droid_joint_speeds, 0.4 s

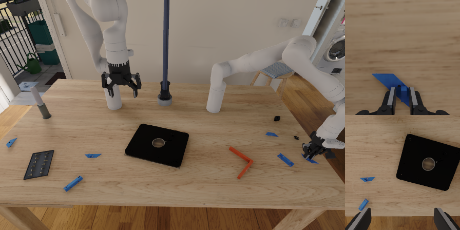R joints -5 18 -43 82 12 84 143, 433 -155 348, 0 0 -100, 0 100 0, 85. L joints -33 56 28 76 -28 55 68, 458 757 30, 0 0 -100, -3 -100 0, 19. Camera 1072 28 783, -77 2 -64, 0 100 4

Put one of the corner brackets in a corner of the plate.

[0.00, 0.00, 0.00, 0.00, 0.00, 0.00, 0.00, 0.00, 0.00, 0.00, 0.00, 0.00, 0.00, 0.00, 0.00, 1.00]
